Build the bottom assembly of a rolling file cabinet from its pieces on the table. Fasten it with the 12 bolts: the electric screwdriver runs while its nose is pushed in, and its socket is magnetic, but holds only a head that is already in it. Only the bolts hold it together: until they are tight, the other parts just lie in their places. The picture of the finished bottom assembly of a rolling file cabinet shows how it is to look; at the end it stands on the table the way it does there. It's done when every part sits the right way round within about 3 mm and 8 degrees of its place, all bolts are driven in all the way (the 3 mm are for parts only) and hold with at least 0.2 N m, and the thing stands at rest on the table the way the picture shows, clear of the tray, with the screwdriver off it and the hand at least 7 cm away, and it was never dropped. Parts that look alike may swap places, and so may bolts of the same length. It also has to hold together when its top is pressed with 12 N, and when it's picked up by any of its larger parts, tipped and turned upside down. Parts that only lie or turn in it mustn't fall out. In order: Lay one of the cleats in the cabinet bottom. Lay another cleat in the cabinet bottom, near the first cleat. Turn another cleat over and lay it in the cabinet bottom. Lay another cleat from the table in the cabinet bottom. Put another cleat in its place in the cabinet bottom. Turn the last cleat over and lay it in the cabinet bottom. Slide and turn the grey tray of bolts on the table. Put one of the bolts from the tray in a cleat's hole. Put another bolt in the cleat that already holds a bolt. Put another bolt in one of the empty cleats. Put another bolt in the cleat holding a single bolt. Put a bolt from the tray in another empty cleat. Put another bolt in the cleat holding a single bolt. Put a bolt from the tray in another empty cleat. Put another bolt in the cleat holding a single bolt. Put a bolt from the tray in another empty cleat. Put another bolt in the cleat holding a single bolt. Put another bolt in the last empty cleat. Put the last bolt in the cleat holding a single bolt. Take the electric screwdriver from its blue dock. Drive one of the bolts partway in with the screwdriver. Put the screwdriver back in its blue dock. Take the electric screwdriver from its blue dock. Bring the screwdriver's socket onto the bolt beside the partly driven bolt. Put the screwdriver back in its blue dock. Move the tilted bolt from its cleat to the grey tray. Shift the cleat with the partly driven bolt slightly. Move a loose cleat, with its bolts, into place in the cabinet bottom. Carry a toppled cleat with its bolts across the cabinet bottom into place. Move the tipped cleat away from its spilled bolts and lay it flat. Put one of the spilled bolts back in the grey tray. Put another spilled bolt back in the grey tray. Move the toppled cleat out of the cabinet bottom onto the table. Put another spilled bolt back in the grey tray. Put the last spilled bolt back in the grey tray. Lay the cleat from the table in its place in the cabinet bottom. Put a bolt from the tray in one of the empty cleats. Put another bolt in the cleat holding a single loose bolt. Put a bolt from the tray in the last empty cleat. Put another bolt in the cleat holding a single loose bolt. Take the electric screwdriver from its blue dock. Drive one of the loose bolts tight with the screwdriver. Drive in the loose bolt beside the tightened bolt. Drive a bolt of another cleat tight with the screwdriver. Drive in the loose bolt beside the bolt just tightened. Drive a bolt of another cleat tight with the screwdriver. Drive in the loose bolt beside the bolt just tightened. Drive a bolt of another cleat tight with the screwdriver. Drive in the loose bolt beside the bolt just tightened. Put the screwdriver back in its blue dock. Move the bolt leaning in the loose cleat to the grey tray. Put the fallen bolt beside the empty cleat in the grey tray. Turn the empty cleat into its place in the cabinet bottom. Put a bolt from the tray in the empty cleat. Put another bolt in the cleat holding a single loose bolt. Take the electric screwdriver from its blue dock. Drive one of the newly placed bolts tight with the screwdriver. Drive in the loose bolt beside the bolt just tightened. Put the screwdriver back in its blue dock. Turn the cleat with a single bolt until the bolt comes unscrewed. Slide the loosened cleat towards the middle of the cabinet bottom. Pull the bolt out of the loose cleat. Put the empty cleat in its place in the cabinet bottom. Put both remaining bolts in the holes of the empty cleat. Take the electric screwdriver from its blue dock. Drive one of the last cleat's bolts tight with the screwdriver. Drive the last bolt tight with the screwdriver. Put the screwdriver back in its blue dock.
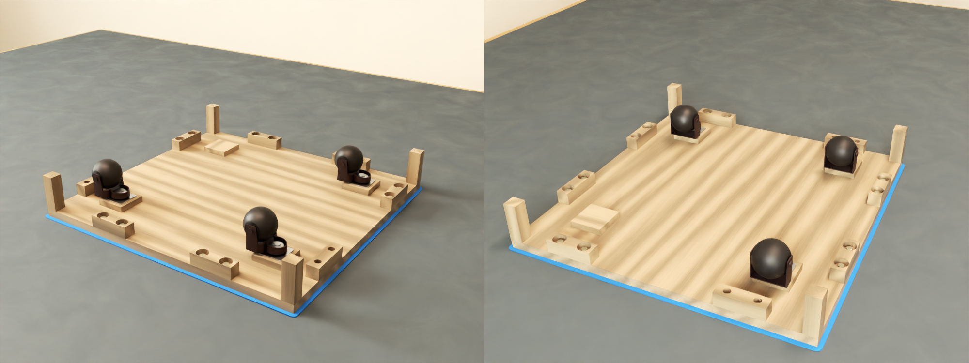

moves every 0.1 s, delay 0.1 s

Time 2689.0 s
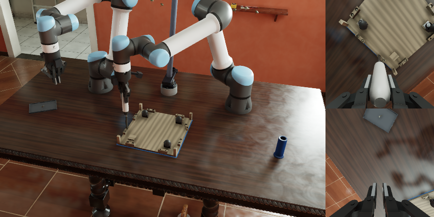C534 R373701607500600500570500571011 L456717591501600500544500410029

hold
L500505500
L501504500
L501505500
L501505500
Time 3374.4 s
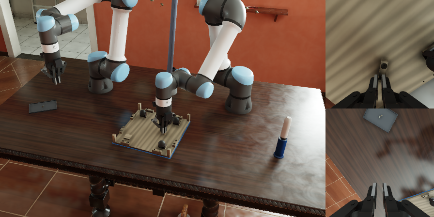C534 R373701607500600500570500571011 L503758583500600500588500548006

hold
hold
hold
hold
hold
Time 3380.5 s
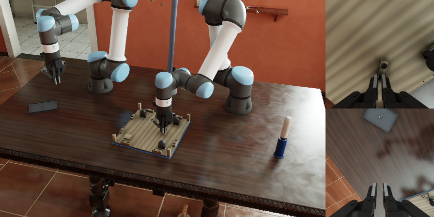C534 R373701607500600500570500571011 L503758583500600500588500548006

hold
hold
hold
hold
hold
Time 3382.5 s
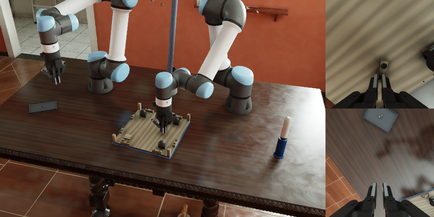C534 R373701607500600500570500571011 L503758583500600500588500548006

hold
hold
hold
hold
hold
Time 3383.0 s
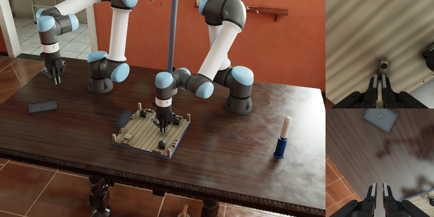C534 R373701607500600500570500571011 L503758583500600500588500548006

hold
hold
hold
hold
hold
L500500500500497500500
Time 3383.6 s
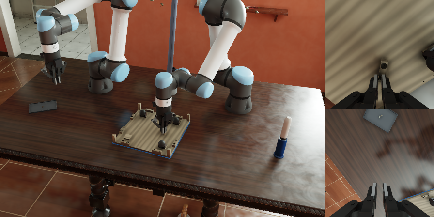C534 R373701607500600500570500571011 L503758583500600500588500548006

L500500500500492500500
L500499500500487500500
L500499500500483500500
L500500500500482500500
L500501500500481500500
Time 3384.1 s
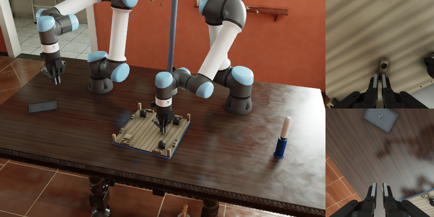C534 R373701607500600500570500571011 L503757583500600500575500566006

L500500500500481500500
L500500500500481500500
L500500500500481500500
L500500500500481500500
L500499500500481500500
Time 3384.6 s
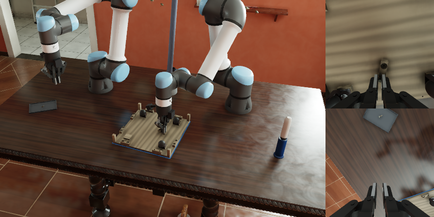C534 R373701607500600500570500571011 L503758583500600500547500588006

L500499500500481500500
L500499500500481500500
L500500500500482500500
L500500500500486500500
L500500500500490500500
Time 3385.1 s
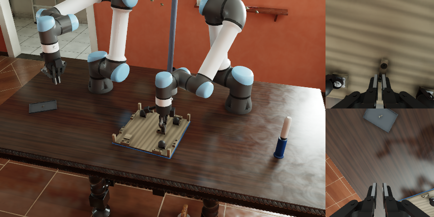C534 R373701607500600500570500571011 L503757583500600500514500599006

hold
hold
L500500500500500500500
hold
hold
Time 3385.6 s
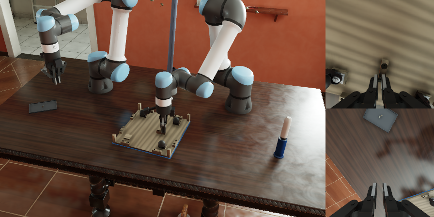C534 R373701607500600500570500571011 L503757583500600500508500600006

hold
hold
hold
hold
hold
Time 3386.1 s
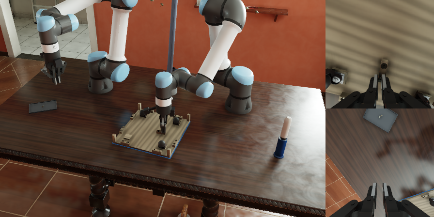C534 R373701607500600500570500571011 L503757583500600500508500600006

hold
hold
hold
hold
hold
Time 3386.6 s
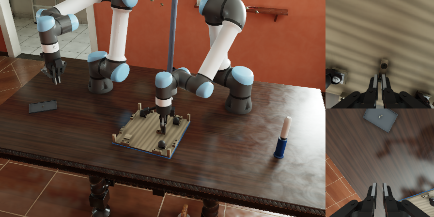C534 R373701607500600500570500571011 L503757583500600500508500600006

hold
hold
hold
hold
hold
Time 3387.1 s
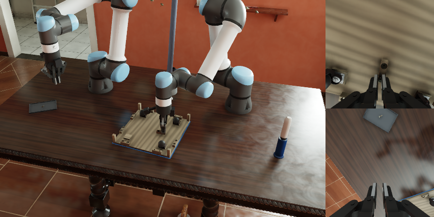C534 R373701607500600500570500571011 L503757583500600500508500600006

hold
hold
L500501500
hold
L500501500
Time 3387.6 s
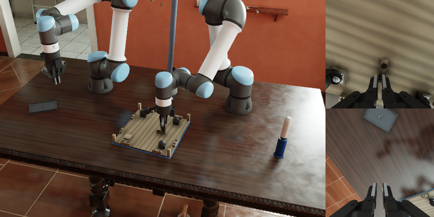C534 R373701607500600500570500571011 L503758583500600500508500600006

L500501500
hold
L500501500
L500502500
hold
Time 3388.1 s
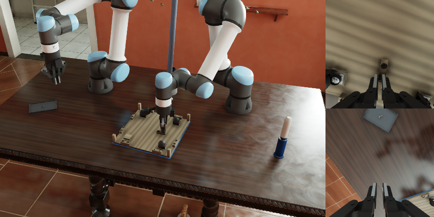C534 R373701607500600500570500571011 L502758583500600500508500600006

L500500500
hold
hold
hold
hold
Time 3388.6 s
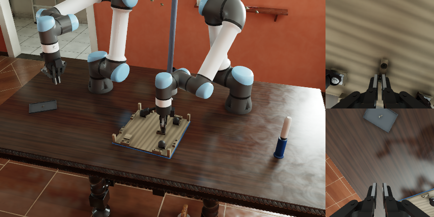C534 R373701607500600500570500571011 L502758583500600500508500600006

hold
hold
hold
hold
L500500500500500500515
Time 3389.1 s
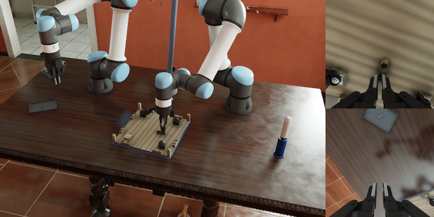C534 R373701607500600500570500571011 L502758583500600500508500600006

L500500501500500500508
hold
L500500500
hold
hold
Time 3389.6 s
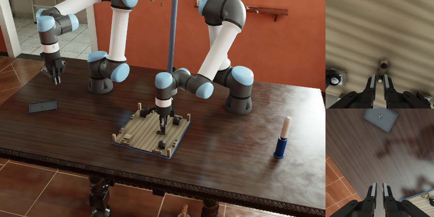C534 R373701607500600500570500571011 L502758583500600500508500600014

hold
hold
hold
hold
hold
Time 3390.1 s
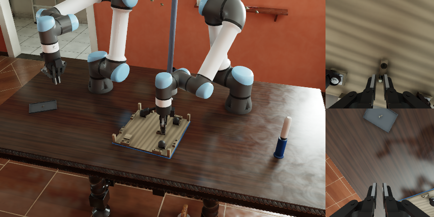C534 R373701607500600500570500571011 L503758583500600500508500600014

hold
L500497500
L500494500
L500492500
L500493500
hold
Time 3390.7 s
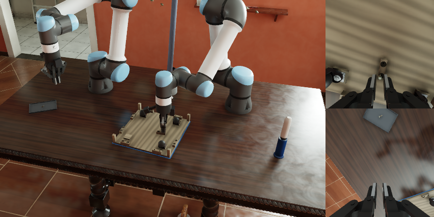C534 R373701607500600500570500571011 L503756583500600500508500600014

L500499500
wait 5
L500500500500504500500
L500499500500512500500
L500499500500523500500
L500500500500534500500
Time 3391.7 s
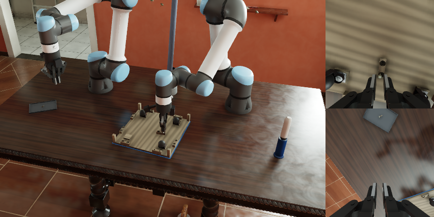C534 R373701607500600500570500571011 L503755583500600500520500598014

L500500500500540500500
L500500499500542500500
L500500499500543500500
L500500500500543500500
L500500500500543500500
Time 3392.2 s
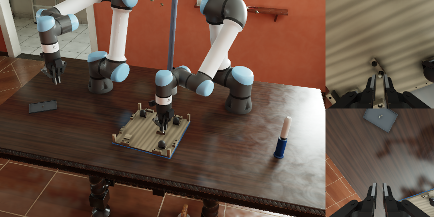C534 R373701607500600500570500571011 L503755583500600500583500556014

L500500500500543500500
L500501500500542500500
L500500500500542500500
L500500500499543500500
L500500500499543500500
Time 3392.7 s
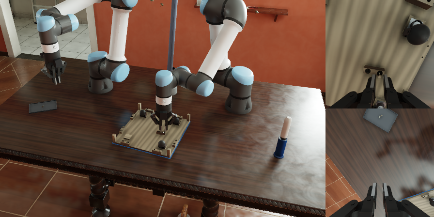C534 R373701607500600500570500571011 L503755583500600500598500479014

L500500501500543500500
L500500500500543499500
L501500500500543499500
L501500500500543500500
L500499500500542500500
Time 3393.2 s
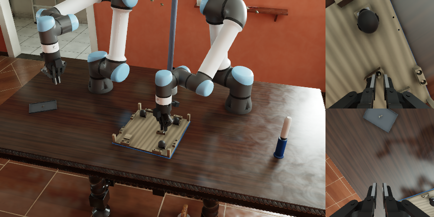C534 R373701607500600500570500571011 L503755583501600500552500415014

L500499500500543500500
L500500500500539500500
L500500500500530500500
L499500500500520500500
L499500500500509500500
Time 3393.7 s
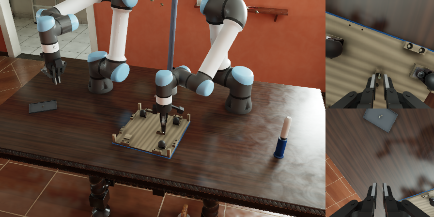C534 R373701607500600500570500571011 L503755583500600500487500401014

hold
hold
hold
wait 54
L501501500
L502503500
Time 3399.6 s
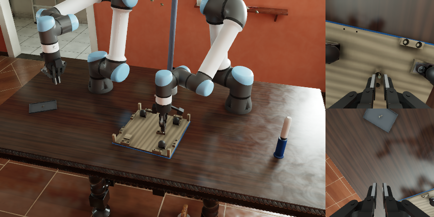C534 R373701607500600500570500571011 L503755583500600500483500401014

L502504500
L501505500
L501505500
L500505500
hold
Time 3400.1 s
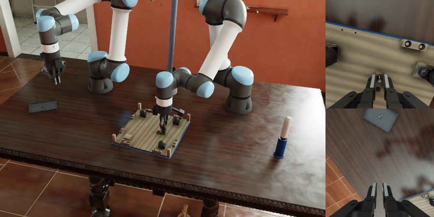C534 R373701607500600500570500571011 L503757583500600500483500401014

hold
L500500500500500500486
hold
hold
hold
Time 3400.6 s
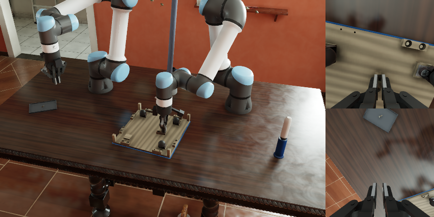C534 R373701607500600500570500571011 L503758583500600500483500401006

hold
hold
hold
hold
hold
